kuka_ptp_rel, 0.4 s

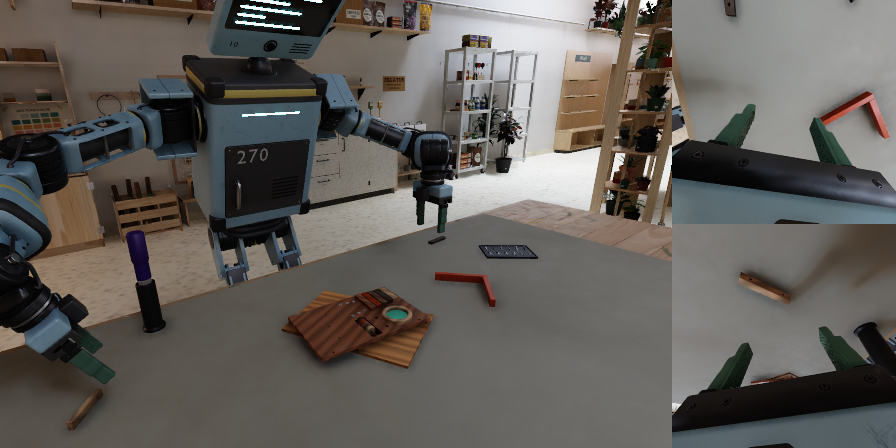R joints 91 63 -92 57 -60 77 69, 487 -497 80, -6 46 -89, -99 -13 0, 90. L joints 60 60 -47 113 68 -97 128, 427 341 122, 0 0 -100, 100 -8 0, 74. Torso joints 457. Base. Camera 1143 -446 472, -80 51 -31, 55 83 -3

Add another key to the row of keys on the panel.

R: PTP_REL {A1 -5.81, A2 2.96, A3 2.37, A4 -3.63, A5 13.75, A6 -6.84, A7 6.37}
L: PTP_REL {A1 0.15, A2 0.07, A3 0.11, A4 0.14, A5 0.10, A6 -0.12, A7 0.05}
SET_torso({t1 -0.9})
